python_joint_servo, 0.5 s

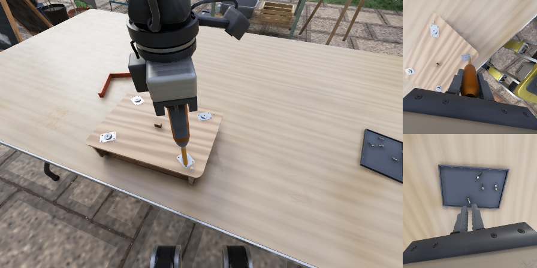R joints 37 88 -49 89 -92 78 -72, 359 -536 40, 0 0 -100, 96 -29 0, 10. L joints 108 24 -87 118 -70 91 14, 312 36 214, 0 -1 -100, -98 -18 1, 30. Torso joints 328. Base. Head 0 52. Camera 115 0 434, 62 0 -79, 0 -100 0
right.servo_j([0.643, 1.531, -0.849, 1.555, -1.601, 1.367, -1.259])
right.gripper.move(0.010)
left.servo_j([1.889, 0.424, -1.520, 2.057, -1.228, 1.581, 0.251])
left.gripper.move(0.030)
torso.move(0.328)
base.move(0.000, 0.000, 0.000)
head.move(0.000, 0.907)

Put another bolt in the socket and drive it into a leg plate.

left.servo_j([1.891, 0.417, -1.517, 2.059, -1.230, 1.578, 0.261])
left.gripper.move(0.000)
head.move(-0.002, 0.907)
